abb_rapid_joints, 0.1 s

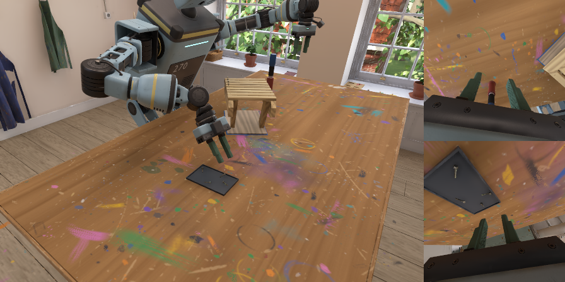R joints 110 68 -95 110 -135 58 73, 590 -388 81, 63 -11 -77, 24 97 6, 30. L joints 140 60 -91 89 100 -106 1, 521 399 281, 0 -1 -100, -49 -87 0, 52. Torso joints 366. Base. Camera 974 -1011 563, -50 71 -50, 81 58 2
T_ROB_R: MoveAbsJ [110.0,67.9,-94.6,110.0,-134.9,58.2,72.6], vmax, fine, tool0;
T_ROB_R: g_MoveTo 30.1;
T_ROB_L: MoveAbsJ [139.6,60.0,-91.3,89.3,100.1,-105.7,1.2], vmax, fine, tool0;
T_ROB_L: g_MoveTo 52.0;
Set_torso [366.0];
Set_base [0.0,0.0,0.0];

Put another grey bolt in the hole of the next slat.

T_ROB_R: MoveAbsJ [106.8,67.4,-96.7,106.1,-144.9,53.1,75.7], vmax, fine, tool0;
T_ROB_L: MoveAbsJ [139.8,59.9,-91.2,89.1,100.2,-105.9,1.1], vmax, fine, tool0;
Set_torso [364.4];
Set_base [-0.1,-0.1,0.0];
